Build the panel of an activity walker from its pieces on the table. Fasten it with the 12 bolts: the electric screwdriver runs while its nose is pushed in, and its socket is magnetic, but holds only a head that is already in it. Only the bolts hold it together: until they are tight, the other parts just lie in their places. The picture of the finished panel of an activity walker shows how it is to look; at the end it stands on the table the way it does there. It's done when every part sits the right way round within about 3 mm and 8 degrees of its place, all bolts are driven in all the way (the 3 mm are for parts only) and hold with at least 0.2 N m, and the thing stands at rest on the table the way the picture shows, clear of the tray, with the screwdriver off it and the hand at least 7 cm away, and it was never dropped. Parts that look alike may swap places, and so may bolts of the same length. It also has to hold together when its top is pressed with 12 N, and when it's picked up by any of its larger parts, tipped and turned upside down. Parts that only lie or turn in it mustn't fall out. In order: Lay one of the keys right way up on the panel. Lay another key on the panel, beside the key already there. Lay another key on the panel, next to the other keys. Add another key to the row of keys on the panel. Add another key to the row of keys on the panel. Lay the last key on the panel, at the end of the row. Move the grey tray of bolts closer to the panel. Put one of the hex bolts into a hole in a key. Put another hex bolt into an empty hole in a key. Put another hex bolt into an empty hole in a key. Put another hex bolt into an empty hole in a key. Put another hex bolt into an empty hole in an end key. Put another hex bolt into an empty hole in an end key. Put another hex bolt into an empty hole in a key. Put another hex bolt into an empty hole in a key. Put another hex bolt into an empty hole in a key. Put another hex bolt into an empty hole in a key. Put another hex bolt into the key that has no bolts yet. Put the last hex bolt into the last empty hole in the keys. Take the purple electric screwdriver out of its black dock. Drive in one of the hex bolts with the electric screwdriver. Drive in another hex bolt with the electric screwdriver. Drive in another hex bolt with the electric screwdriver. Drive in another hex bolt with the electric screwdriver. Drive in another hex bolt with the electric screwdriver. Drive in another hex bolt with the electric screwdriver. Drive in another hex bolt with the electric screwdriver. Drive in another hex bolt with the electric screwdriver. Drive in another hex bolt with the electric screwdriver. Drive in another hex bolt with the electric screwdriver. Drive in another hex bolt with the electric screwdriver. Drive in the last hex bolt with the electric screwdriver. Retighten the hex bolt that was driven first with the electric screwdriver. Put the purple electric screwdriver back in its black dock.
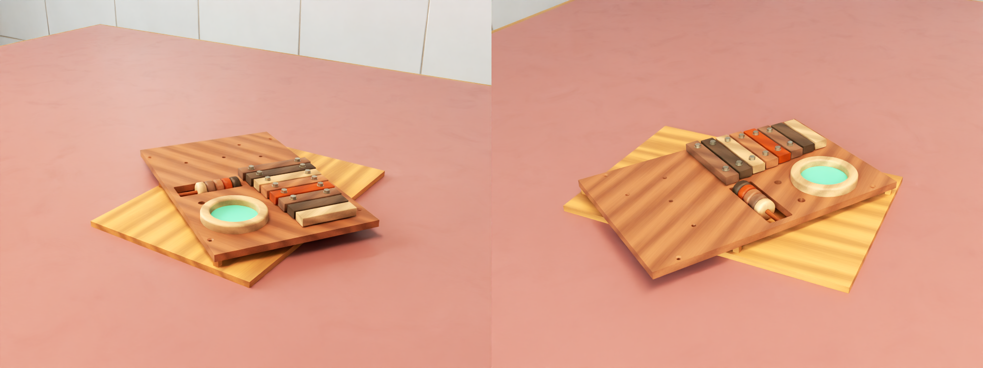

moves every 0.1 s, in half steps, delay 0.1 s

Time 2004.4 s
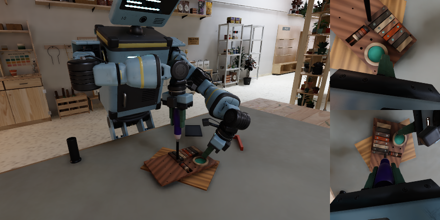C518 R510571419500600500578500438034e435515402 L537607421453585525547500588000e540536476

hold
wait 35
R500496500
R500494500500496500500
R497492500500492500500
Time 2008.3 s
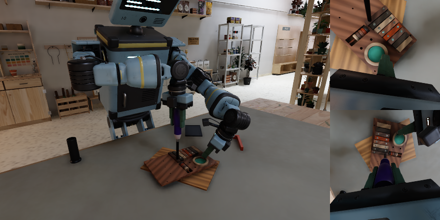C518 R510571420500600500579500439034e435515402 L537607421453585525547499588000e540536476

R492488499500488500500
R487488500501484502500
R487492500501482502500
R490494500500486500500
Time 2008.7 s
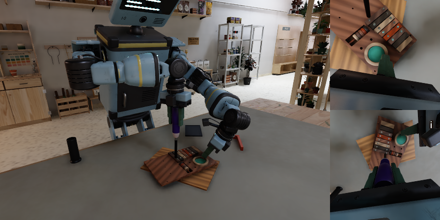C518 R508569420500600500585500447034e433514402 L537607421453585525547500588000e540536476

R494494499500490500500
hold
hold
hold
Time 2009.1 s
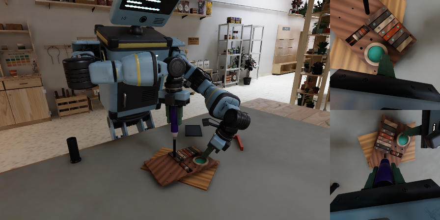C518 R507568419500600500588500452034e432514401 L537607421453585525547500588000e540536476

hold
hold
hold
hold
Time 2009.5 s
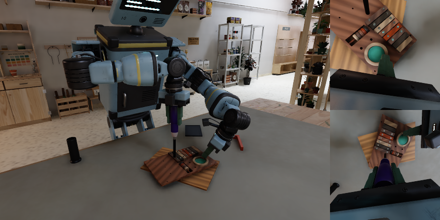C518 R507568419500600500588500452034e432514401 L537607421453585525547500588000e540536476

hold
hold
hold
hold
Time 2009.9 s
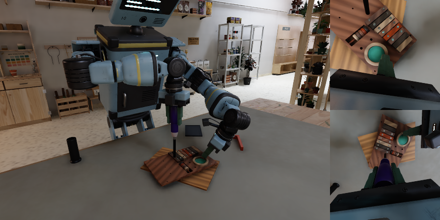C518 R507568419500600500588500452034e432514401 L537607421453585525547500588000e540536476

hold
hold
hold
hold
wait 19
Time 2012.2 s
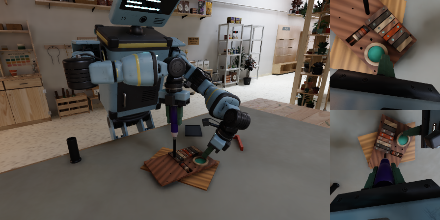C518 R507568419500600500588500452034e432514401 L537607421453585525547500588000e540536476

hold
hold
hold
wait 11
R503502500
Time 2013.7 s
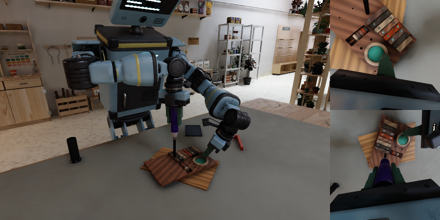C518 R507568419500600500588500452034e432514401 L537607421453585525547500588000e540536476

R508504501
R513506500
R514506499
R510506497e507496502
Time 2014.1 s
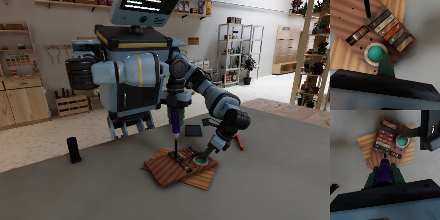C518 R509569420500600500588500452034e433514402 L537607421453585525547500588000e540536476

R506506498
hold
R500504500
R500506500
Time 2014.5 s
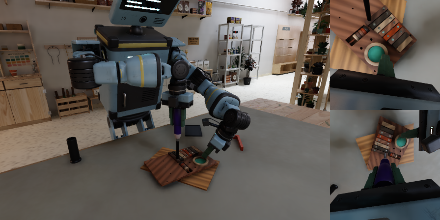C518 R510570419500600500588500452034e435514402 L537607421453585525547500588000e540536476

hold
hold
hold
hold
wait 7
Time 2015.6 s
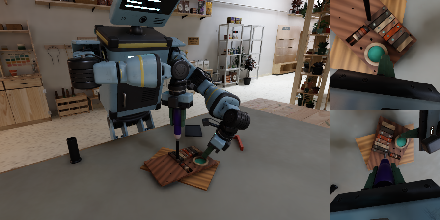C518 R510570419500600500588500452034e435514402 L537607421453585525547500588000e540536476

hold
hold
hold
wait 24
R500504500500508500500
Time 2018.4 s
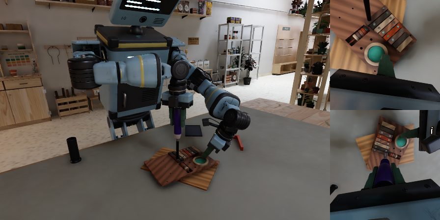C518 R510570419500600500588500452034e435514402 L537607421453585525547500588000e540536476

R502502499500522500500
R502500499500532500500
R502500499499536498500
R502500499499538498500
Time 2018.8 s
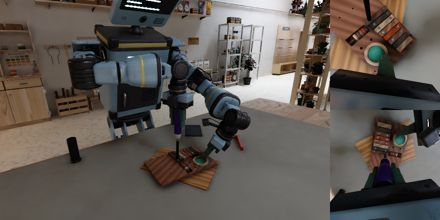C518 R510570419500600500576500435034e435514402 L537607421453585525547500588000e540536476

R502500499500536500500
R502498499500536500500
R500498497500536500500
R500498497500536500500
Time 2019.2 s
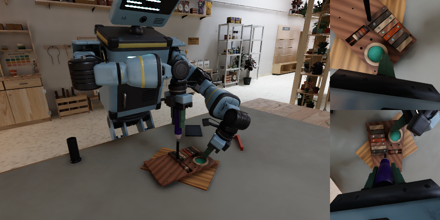C518 R510570419500600500557500418034e435515402 L537607421453585525547500588000e540536476

R500500497500536500500
R502500499500536500500
R502500499500536500500
R502500499498536501500
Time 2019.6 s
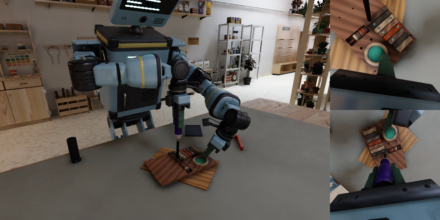C518 R511570419500600500529500404034e435515403 L537607421453585525547500588000e540536476

R502500499498536501500
R500500497500536500500
R500498497500536500500
R500498497500528500500
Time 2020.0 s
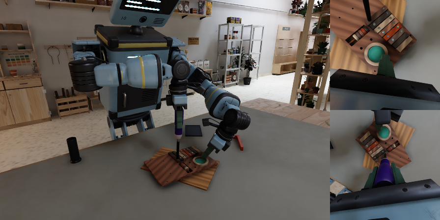C518 R511570418500600500502500400034e435516403 L537607421453585525547500588000e540536476

R500500500500514500500
hold
hold
hold
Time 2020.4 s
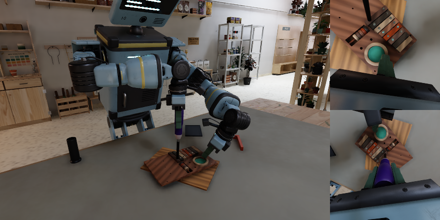C518 R511570418500600500495500400034e435516403 L537607421453585525547500588000e540536476

hold
hold
hold
hold
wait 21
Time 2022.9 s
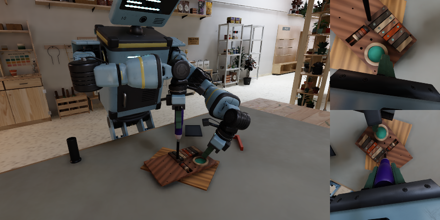C518 R511570418500600500496500400034e435516403 L537607421453585525547500588000e540536476

hold
hold
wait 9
R500498500
R500494500
